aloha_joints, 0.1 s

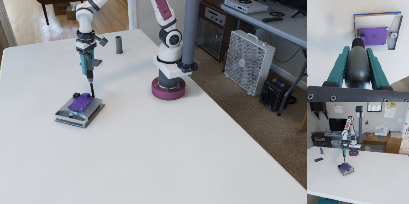R joints 1 16 111 -22 58 37, 373 -27 189, 8 -9 -99, 76 65 0, 36. Camera 478 984 721, -30 -75 -59, -93 38 0
[0.014, 0.272, 1.929, -0.384, 1.006, 0.651, 0.45]

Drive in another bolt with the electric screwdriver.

[0.014, 0.276, 1.939, -0.384, 0.988, 0.673, 0.25]
